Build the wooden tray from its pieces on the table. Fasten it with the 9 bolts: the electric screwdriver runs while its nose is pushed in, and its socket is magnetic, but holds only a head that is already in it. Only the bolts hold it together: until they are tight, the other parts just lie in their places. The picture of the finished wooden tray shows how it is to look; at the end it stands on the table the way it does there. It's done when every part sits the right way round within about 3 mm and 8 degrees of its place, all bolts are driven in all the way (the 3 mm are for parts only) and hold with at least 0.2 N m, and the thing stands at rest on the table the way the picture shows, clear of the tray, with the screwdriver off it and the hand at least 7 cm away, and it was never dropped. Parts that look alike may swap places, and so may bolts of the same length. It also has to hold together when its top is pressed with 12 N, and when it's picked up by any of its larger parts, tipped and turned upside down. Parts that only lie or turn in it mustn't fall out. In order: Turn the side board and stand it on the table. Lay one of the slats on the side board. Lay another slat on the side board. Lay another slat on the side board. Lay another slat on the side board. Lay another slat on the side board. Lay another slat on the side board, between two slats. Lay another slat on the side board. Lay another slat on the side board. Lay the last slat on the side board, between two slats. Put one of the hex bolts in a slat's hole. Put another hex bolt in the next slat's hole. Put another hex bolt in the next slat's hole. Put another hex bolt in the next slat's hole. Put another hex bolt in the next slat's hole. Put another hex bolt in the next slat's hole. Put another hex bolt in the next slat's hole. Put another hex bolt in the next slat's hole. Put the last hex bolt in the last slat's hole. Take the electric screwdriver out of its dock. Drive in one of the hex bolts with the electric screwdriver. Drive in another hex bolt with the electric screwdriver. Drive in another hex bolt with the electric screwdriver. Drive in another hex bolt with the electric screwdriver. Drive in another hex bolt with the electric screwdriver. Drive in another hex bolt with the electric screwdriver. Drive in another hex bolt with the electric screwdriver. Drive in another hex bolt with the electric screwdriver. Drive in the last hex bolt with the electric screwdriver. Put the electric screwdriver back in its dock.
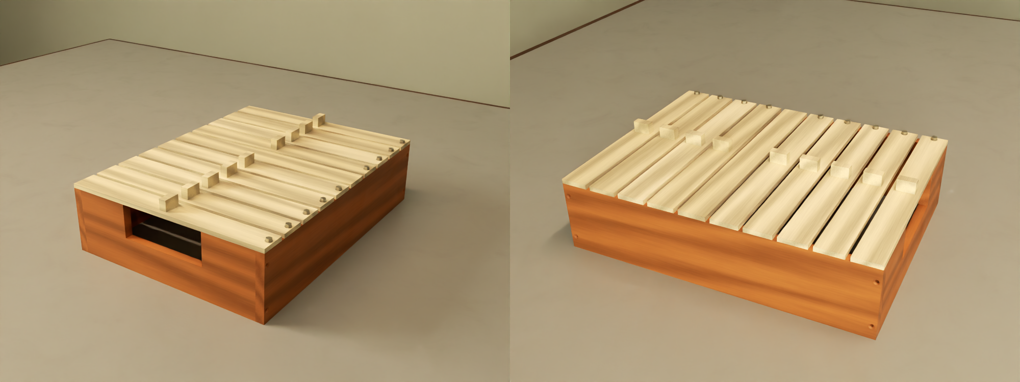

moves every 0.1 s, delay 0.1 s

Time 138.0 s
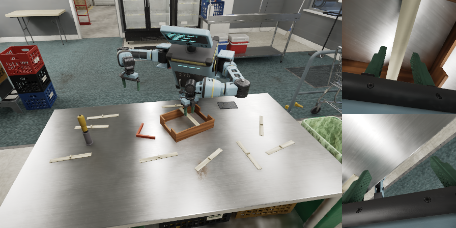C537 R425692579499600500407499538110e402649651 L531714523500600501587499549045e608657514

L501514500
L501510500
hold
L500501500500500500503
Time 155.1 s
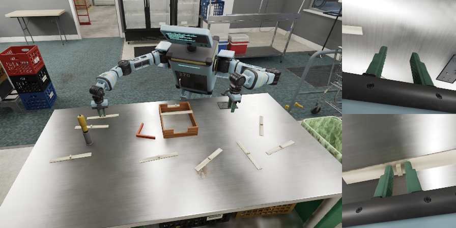C537 R371733547499600500598501518022e409664612 L597692509500600500486500599044e665651543

hold
R500500500500501500478
hold
R500500500500500500500
hold
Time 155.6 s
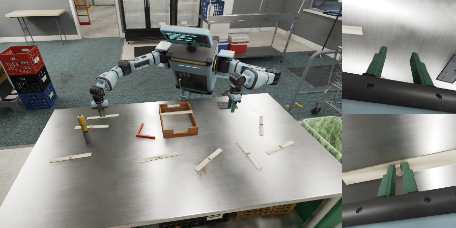C537 R371733547499600500598501518007e409664612 L597692509500600500486500599044e665651543

hold
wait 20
R500497500
R500492500
R500481500
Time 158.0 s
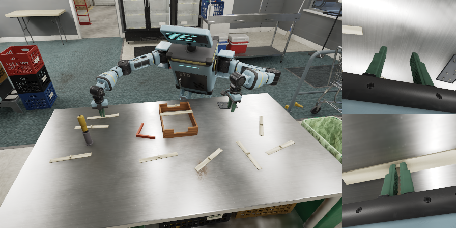C537 R371732547499600501598501518007e409663612 L597692509500600500486500599044e665651543

R500470500
R500460500
R502454500
R509453499e497477506
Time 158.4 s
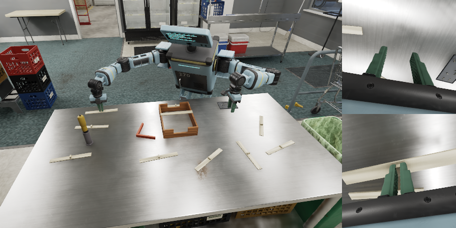C537 R371715547499600500598501518007e407656615 L597692509500600500486500599044e665651543

R519457498
R531467496
R541478495
R547488493
